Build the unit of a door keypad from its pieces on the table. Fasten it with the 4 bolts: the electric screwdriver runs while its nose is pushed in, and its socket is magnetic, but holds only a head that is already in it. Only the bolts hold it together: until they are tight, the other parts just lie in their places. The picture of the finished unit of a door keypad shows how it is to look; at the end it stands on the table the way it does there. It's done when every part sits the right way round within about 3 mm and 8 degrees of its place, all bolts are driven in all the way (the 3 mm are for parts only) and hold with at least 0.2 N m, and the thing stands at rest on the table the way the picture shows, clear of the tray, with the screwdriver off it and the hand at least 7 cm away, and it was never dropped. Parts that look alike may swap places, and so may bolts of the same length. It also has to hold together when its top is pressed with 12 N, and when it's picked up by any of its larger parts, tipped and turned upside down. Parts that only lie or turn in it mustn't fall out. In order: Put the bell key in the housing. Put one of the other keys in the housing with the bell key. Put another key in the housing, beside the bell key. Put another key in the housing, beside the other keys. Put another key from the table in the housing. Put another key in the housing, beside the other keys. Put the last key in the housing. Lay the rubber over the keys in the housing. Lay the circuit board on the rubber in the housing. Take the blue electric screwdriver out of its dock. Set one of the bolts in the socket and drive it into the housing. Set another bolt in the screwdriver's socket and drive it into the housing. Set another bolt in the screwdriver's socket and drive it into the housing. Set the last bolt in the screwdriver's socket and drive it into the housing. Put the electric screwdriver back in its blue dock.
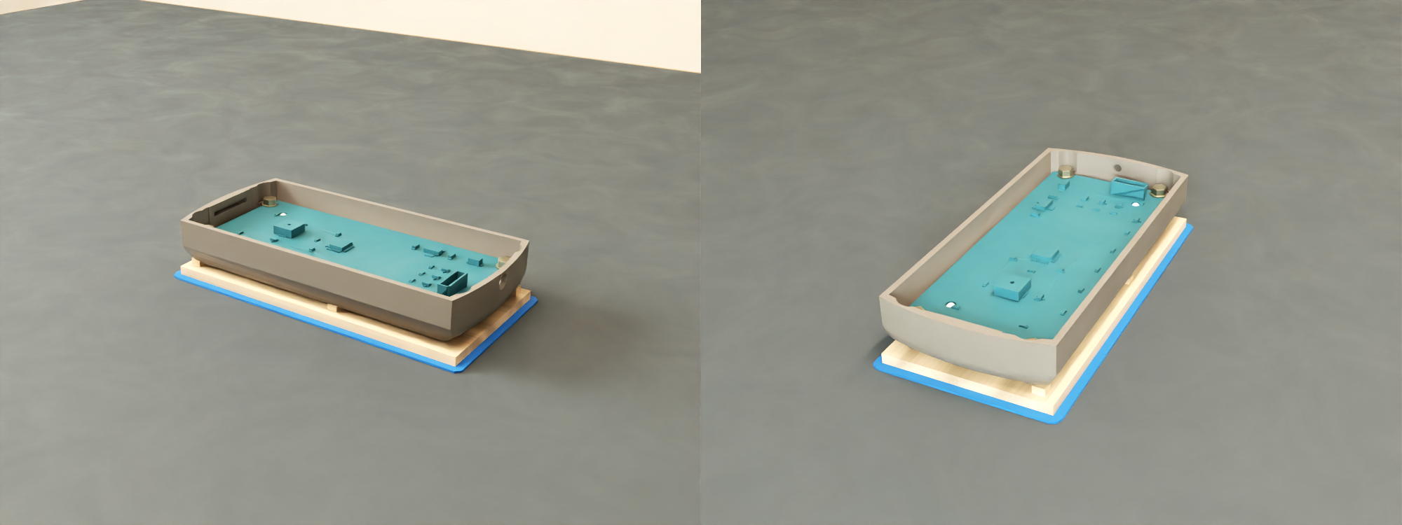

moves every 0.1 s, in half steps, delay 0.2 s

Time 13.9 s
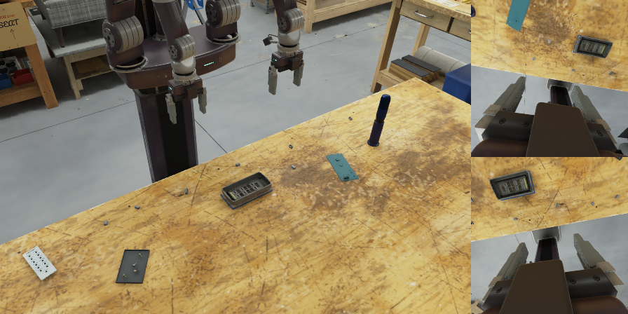C541 R460684514499600501415500448094e434566537 L540678546500600500415500447094e512567581

R499498502 L499498502
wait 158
R497502500 L497502500
R497514500e500514500 L497512500e500514500
R499530502e499532502 L499528502e499532502
R499544502e498546503 L499544502e499546502
R499550502e499552502 L499550502e499554502
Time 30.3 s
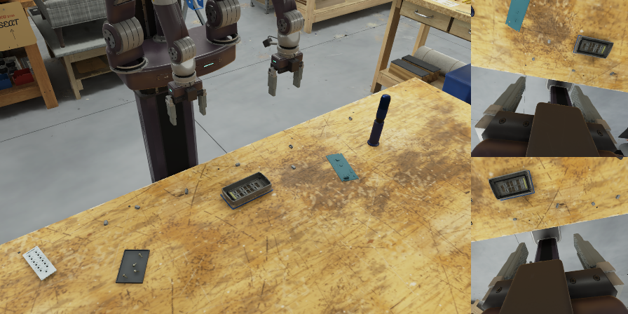C541 R460686514499600501415500448094e434568537 L540680546500600500415500447094e512568580

R499552502e499554502 L498552503e499554502
R499546502e499548502 L498546503e499548502
R498534503e499536502 L499534502e500536500
R499516502 L497516500
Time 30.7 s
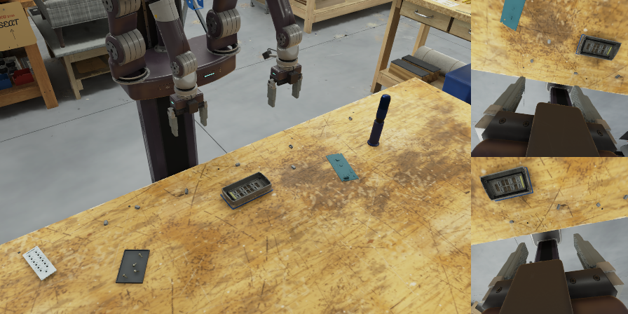C541 R460698514499600501415500448094e434579537 L540691546500600500415500447094e512579580

hold
hold
hold
hold
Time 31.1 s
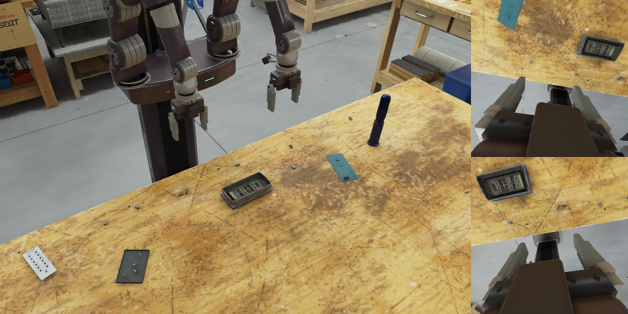C541 R460701514499600501415500448094e434583537 L539695546500600500415500447094e512584580

hold
hold
L499498502
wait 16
R496502499500506500460
R495512494500518500460
R492532487500526500460
R488562479498528499467
